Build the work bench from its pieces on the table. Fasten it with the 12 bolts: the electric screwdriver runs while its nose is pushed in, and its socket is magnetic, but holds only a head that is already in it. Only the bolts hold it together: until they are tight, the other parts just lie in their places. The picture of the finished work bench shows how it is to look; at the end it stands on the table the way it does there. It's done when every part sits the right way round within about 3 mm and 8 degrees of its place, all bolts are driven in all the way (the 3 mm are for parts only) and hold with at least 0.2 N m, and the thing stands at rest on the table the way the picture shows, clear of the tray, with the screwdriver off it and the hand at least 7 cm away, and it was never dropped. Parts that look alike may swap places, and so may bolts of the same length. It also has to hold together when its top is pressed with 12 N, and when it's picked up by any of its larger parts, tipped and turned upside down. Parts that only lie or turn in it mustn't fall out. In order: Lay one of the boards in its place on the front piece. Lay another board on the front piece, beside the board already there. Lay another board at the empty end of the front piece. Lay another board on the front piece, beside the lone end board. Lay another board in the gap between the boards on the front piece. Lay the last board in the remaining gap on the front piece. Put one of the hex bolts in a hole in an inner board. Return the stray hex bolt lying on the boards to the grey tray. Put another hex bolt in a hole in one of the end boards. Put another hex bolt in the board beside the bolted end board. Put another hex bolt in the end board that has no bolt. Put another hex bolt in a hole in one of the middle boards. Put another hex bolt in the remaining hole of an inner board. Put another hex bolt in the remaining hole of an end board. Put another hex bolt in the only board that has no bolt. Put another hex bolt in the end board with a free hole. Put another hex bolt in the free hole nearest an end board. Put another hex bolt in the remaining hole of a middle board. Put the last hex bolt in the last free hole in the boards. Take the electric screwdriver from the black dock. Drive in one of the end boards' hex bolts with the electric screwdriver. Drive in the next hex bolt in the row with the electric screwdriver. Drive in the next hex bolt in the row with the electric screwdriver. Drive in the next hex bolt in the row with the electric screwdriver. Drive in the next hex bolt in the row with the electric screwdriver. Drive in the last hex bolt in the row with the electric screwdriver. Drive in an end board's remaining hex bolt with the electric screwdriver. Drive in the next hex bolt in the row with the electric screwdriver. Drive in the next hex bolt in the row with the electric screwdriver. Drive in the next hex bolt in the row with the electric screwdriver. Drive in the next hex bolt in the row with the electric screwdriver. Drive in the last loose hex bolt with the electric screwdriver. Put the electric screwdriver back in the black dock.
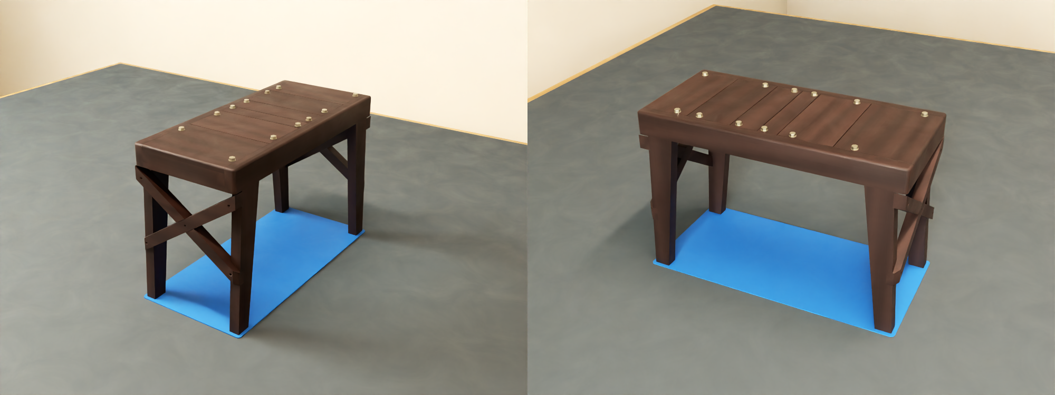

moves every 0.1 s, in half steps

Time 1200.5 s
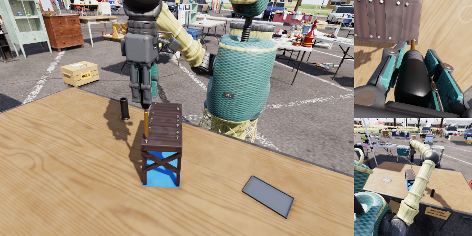C531 R484550365499600500479500402033e472501485

R501502498
hold
hold
hold
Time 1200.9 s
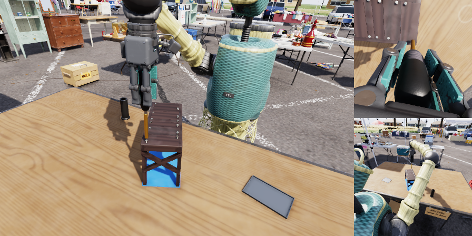C531 R484550365499600500479500402033e472501485

hold
hold
hold
R500498500
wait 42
R502500501
R502504501
R500508500
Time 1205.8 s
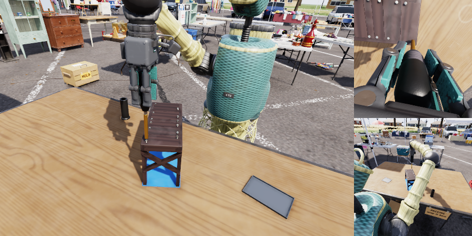C531 R484551365499600500479500402033e471501485

R500508500
hold
R503502500
R503502500
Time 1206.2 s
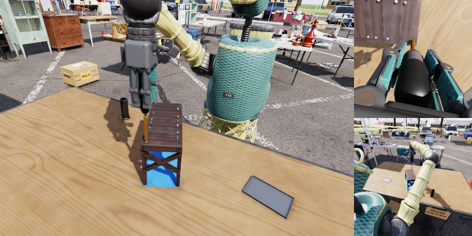C531 R484553365499600500479500402033e471502485

R500502500
R500504500
hold
R500504500
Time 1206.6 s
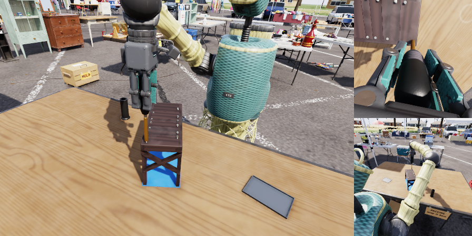C531 R483553365499600500479500402033e471502485

R500506500
R500508500
R500510500
R501510498
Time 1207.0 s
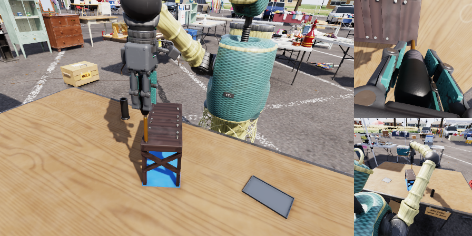C531 R483554365499600500479499402033e471502485

hold
R500510500
R500510500
R500510500
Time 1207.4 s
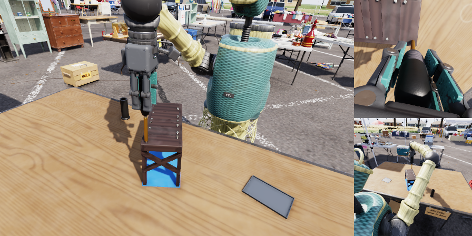C531 R484554365499600500479499402033e471502485

hold
hold
hold
hold
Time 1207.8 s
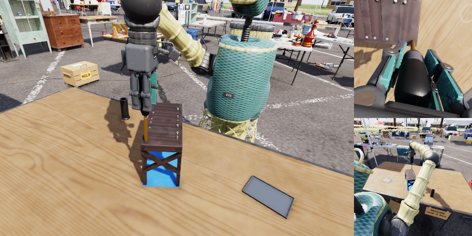C531 R484554365499600500479499402033e471502485

R501510498
hold
hold
hold
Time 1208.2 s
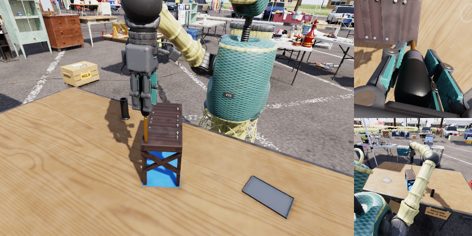C531 R484555365499600500479499402033e471502485

hold
hold
hold
R500510500
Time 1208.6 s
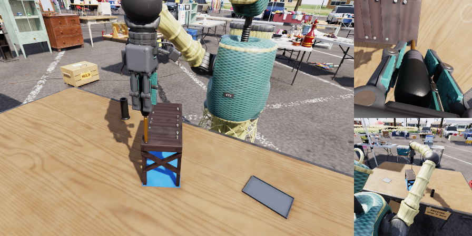C531 R484555365499600500479499402033e471502485

hold
hold
hold
hold
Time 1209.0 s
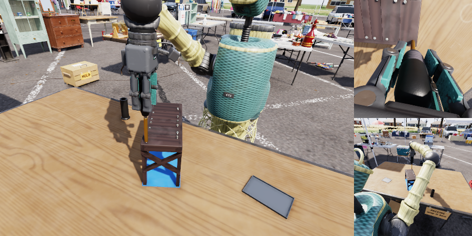C531 R484555365499600499479499402033e471502485

hold
R501510498
hold
hold
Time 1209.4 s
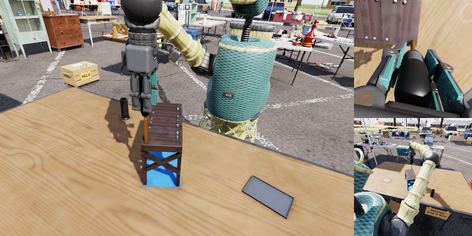C531 R484555365499600500479499402033e471502485

R500510500
hold
hold
R501510498
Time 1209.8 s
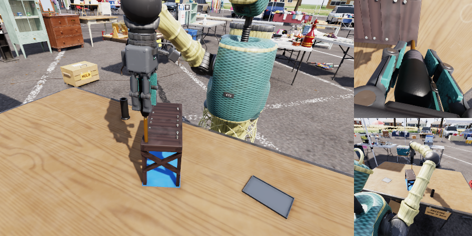C531 R483555365499600499479499402033e471502485

hold
hold
hold
hold
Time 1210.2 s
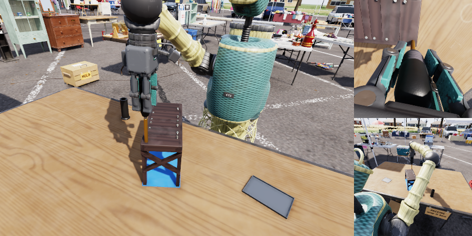C531 R484555365499600500479499402033e471502485

R500510500
hold
hold
R501510498
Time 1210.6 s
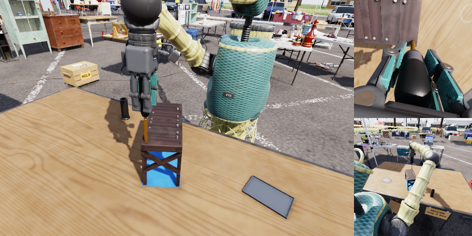C531 R483555365499600499479499402033e470502485

hold
hold
hold
hold
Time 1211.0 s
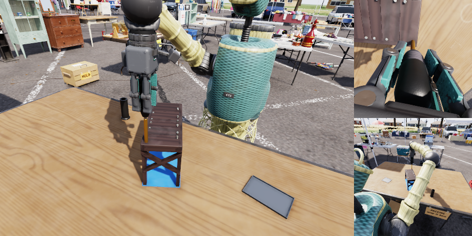C531 R484556365499600499479499402033e471502485

R501510498
hold
hold
hold
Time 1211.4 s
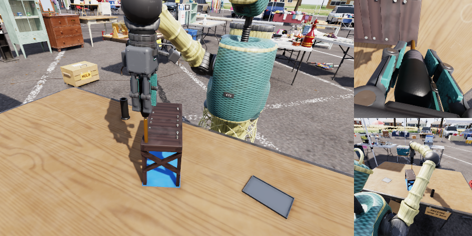C531 R484556365499600500479499402033e471502485

R500512500
hold
hold
hold
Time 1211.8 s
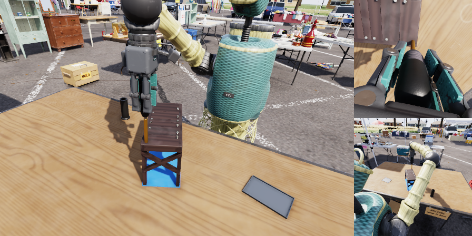C531 R483556365499600499479499402033e470502485

hold
R501512498
hold
hold
hold
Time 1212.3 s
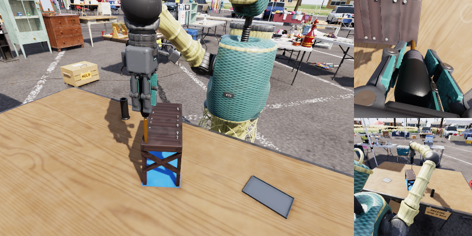C531 R484556365499600499479499402033e471502485

hold
hold
hold
hold
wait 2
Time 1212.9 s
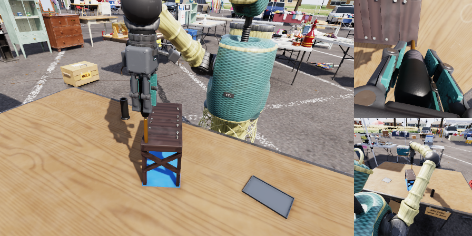C531 R484556365499600499479499402033e471502485

hold
hold
hold
hold
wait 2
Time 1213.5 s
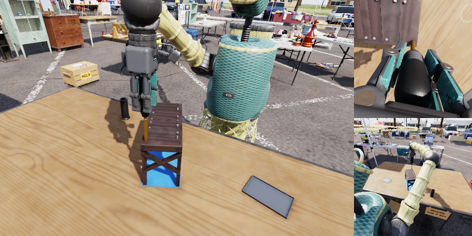C531 R484556365499600499479499402033e471502485

hold
hold
hold
hold
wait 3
